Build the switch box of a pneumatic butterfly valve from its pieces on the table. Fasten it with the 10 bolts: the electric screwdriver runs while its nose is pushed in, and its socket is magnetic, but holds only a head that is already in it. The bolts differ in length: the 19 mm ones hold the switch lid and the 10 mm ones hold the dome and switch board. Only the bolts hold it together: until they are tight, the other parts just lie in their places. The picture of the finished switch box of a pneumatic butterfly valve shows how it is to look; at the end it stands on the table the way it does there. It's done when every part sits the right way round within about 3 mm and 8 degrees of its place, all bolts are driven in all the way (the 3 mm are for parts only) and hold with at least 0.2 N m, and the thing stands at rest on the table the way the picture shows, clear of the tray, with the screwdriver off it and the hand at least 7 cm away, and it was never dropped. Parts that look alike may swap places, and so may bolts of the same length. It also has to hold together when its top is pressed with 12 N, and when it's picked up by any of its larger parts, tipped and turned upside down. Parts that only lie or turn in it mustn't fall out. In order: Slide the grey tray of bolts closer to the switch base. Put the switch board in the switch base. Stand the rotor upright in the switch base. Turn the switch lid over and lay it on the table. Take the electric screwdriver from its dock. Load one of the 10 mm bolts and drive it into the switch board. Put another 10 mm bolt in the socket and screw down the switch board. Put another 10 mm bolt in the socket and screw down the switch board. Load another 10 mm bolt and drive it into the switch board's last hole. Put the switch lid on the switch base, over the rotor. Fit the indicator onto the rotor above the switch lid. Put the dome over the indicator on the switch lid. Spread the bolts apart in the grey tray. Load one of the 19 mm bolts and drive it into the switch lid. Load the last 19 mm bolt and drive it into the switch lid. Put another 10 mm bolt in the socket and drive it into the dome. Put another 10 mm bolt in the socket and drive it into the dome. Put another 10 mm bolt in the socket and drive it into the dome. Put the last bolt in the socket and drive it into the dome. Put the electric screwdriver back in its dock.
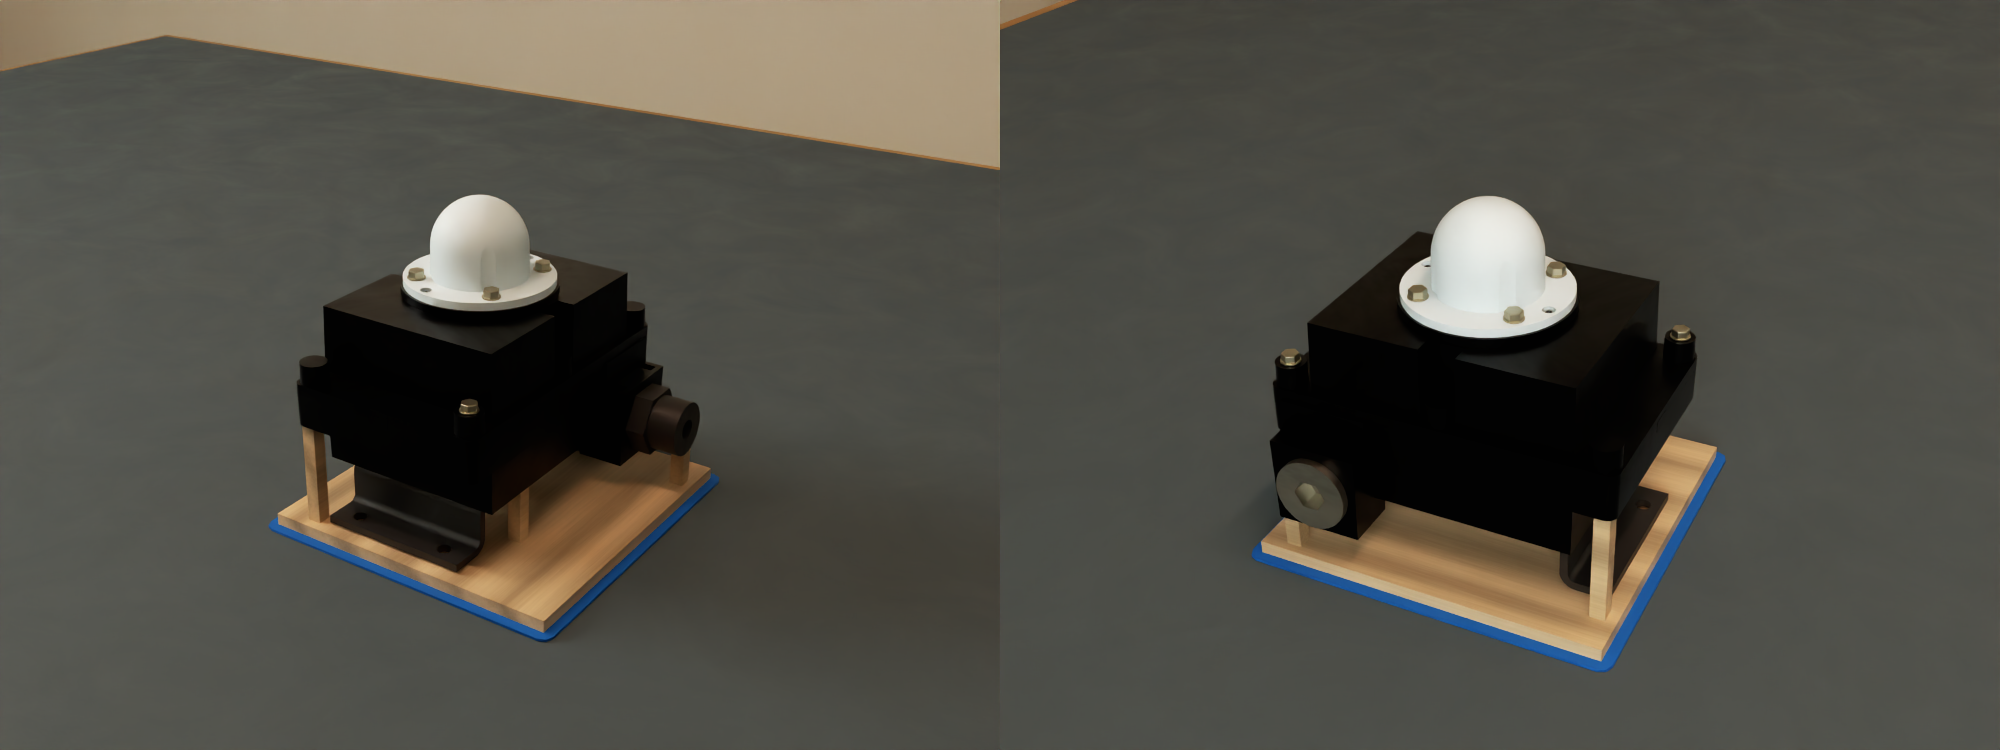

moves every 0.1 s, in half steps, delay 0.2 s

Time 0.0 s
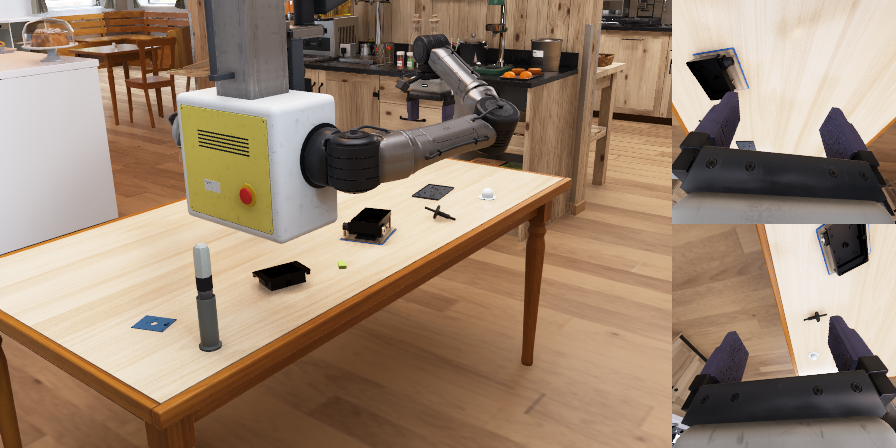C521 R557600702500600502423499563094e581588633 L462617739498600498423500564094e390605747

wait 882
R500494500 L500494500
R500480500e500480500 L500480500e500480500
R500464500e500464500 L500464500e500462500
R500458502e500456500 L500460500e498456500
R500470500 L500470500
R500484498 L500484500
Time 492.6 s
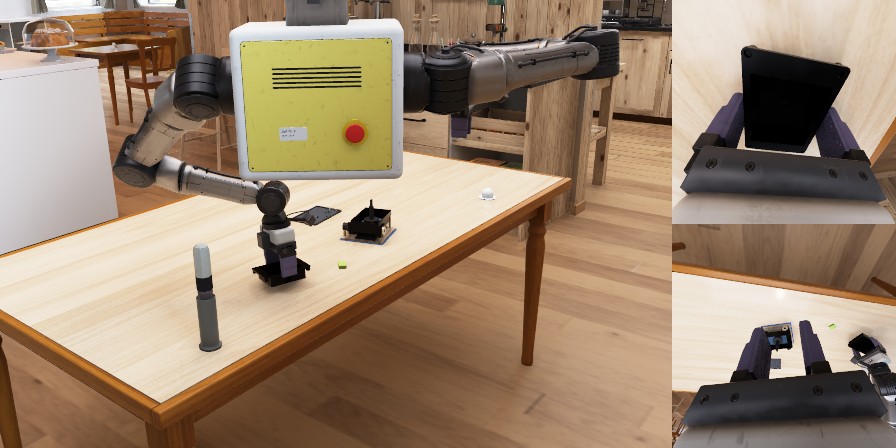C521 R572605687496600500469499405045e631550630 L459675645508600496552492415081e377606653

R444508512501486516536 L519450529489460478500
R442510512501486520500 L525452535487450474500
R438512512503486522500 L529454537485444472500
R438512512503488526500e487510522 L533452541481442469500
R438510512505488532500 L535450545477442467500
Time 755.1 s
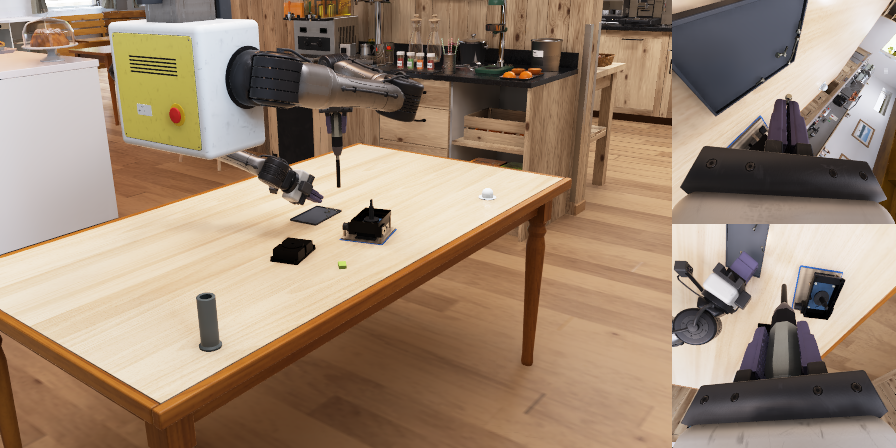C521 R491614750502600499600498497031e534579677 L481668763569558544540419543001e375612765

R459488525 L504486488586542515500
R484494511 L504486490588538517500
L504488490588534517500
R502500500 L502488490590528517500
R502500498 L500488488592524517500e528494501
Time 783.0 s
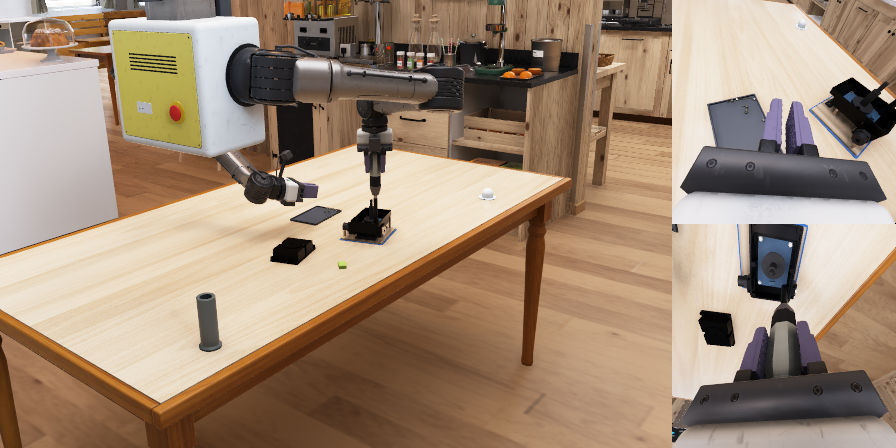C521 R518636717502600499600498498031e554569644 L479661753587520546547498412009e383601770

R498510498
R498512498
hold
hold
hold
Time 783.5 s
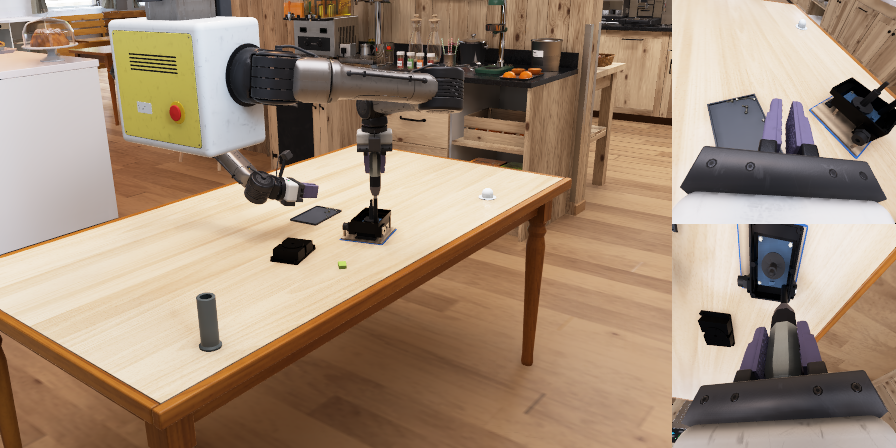C521 R518636717502600499600498498031e554569645 L479661753587520546547498412009e383601770

hold
hold
hold
hold
R500508498
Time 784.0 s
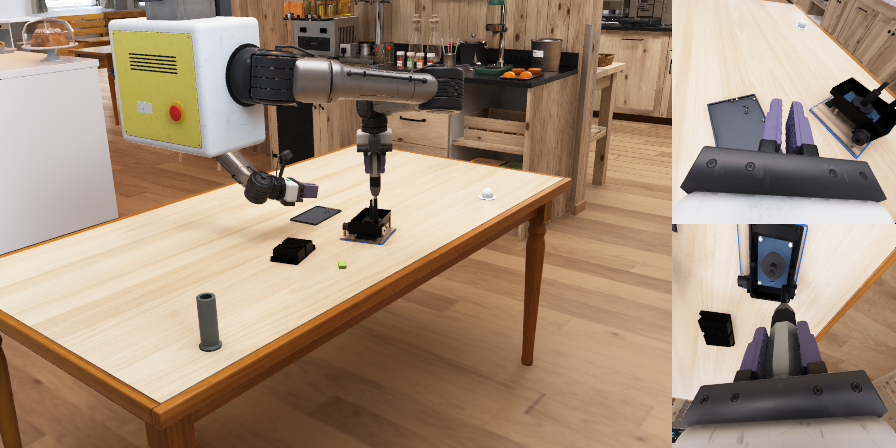C521 R518636717502600499600498498031e554570645 L479661753587520546547498412009e383601770

hold
hold
R498510498
hold
R498510498
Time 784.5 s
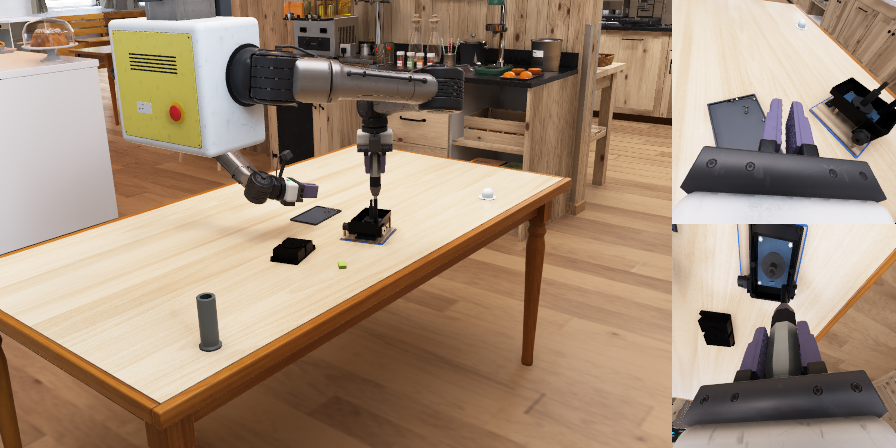C521 R519636717502600499600498499031e554570644 L479661753587520546547498412009e383601770

hold
R498510498
R498512498
hold
hold
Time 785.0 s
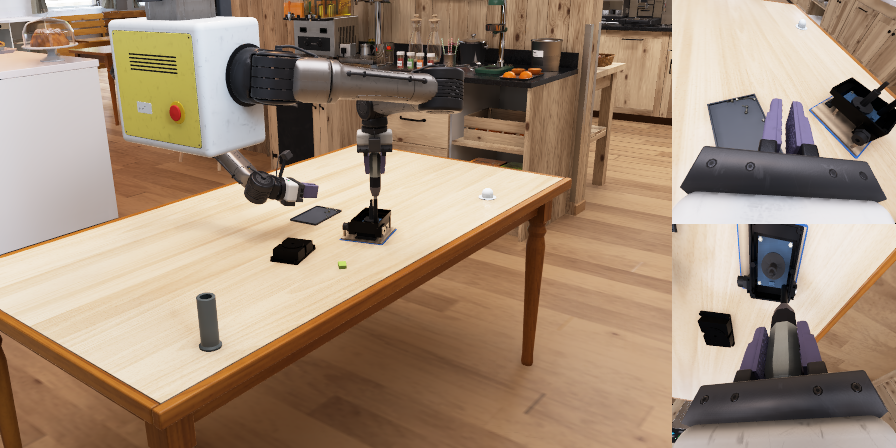C521 R518637717502600499600498498031e554570645 L479661753587520546547498412009e383601770

hold
hold
hold
hold
hold
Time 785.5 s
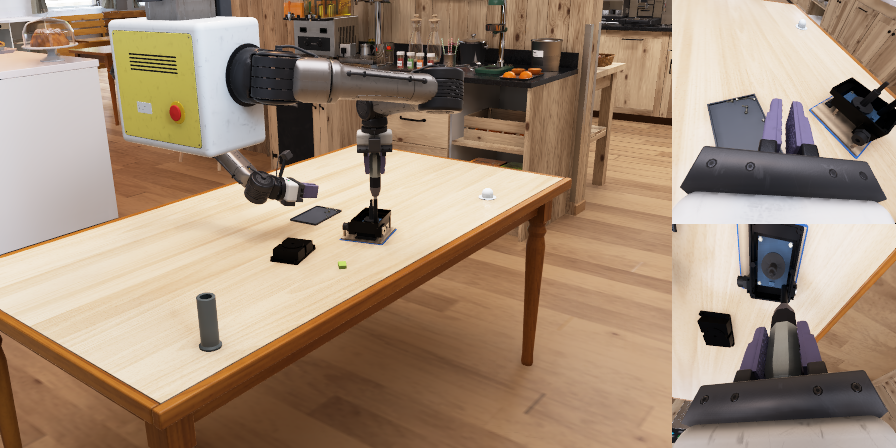C521 R518637717502600499600498499031e554570645 L479661753587520546547498412009e383601770

hold
hold
hold
hold
hold
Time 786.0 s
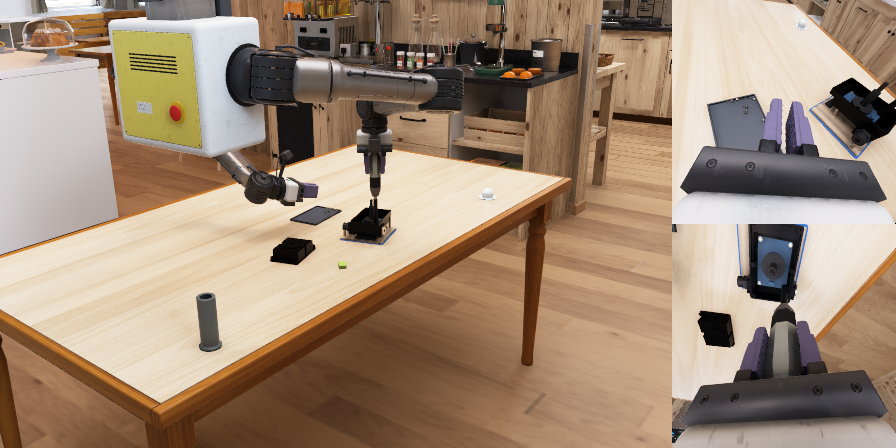C521 R518637717502600499600498499031e554570645 L479661753587520546547498412009e383601770

hold
Re481626467
hold
hold
hold
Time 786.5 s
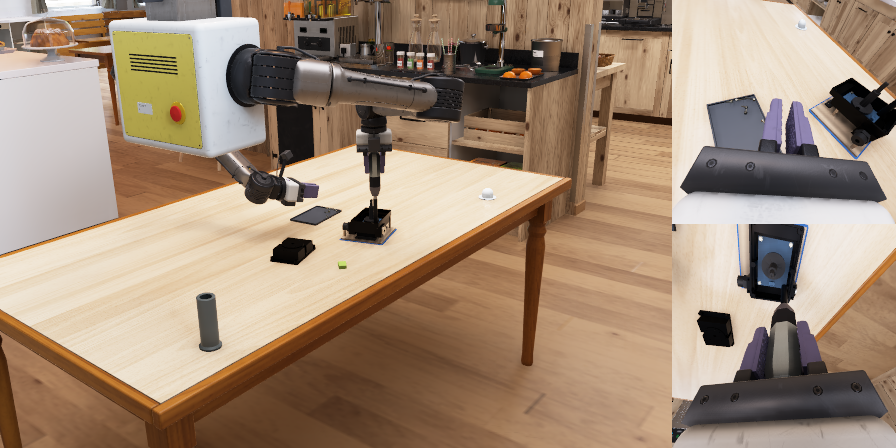C521 R518637717503600498600497499030e553575644 L479661753587520546547497412009e383601770

R502510498
hold
hold
hold
R498510498
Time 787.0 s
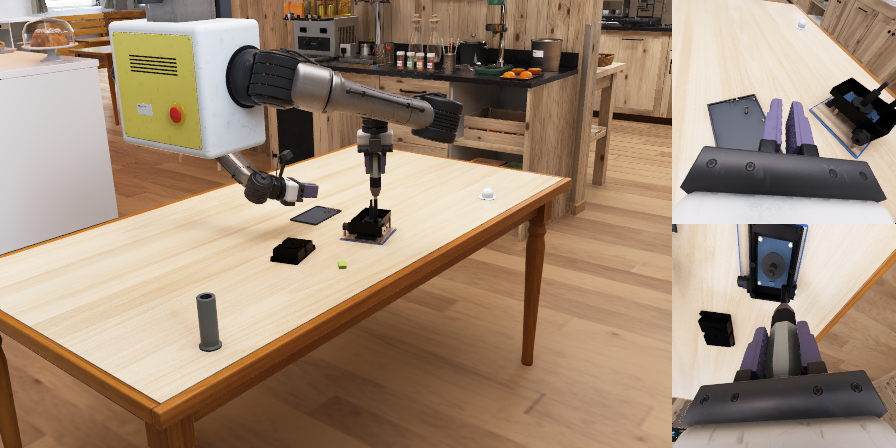C521 R519637717501600499600498498031e551585641 L479661753587520546547498412009e383602771

hold
hold
hold
hold
hold
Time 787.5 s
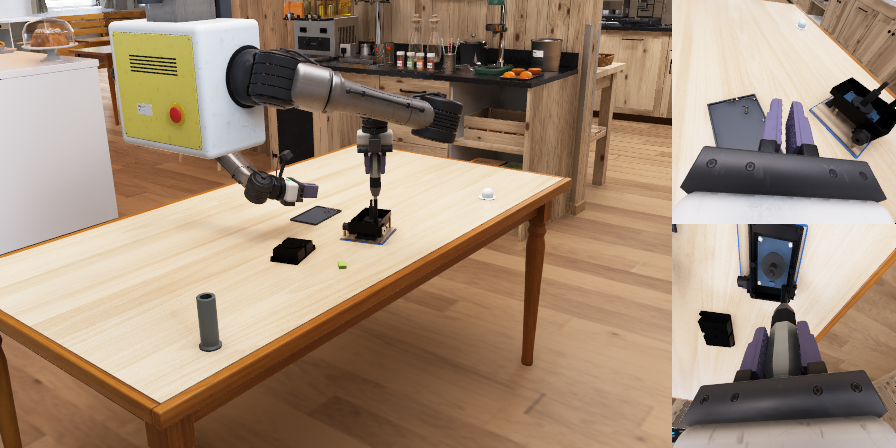C521 R519637717502600499600498498031e551585641 L479661753587520546547498412009e383602771

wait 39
L498500500500500500540
R498506498 L496502490494498504540
R498502498 L495502476486496510540
R498492498 L490504450473494521540
R498480496 L482508423459490533540
R498462496 L477508401447486540540e532490501
R500440496 L477506391443480544540
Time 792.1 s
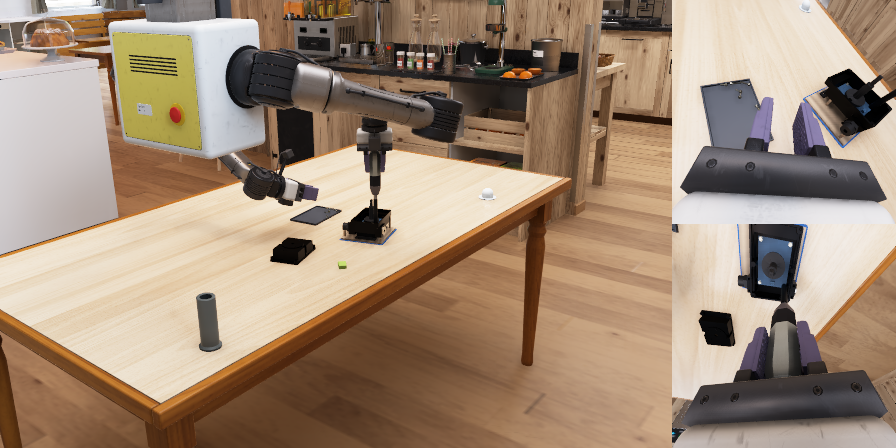C521 R518635717502600500600498498031e552584641 L477661746582534545550491414030e383601771

R510428492 L479504391445476546540
R517424481 L477506389444474548540
R529426461 L478508387446472552532
R540432443 L479506389450470554500
R550436432 L479502393456468555500
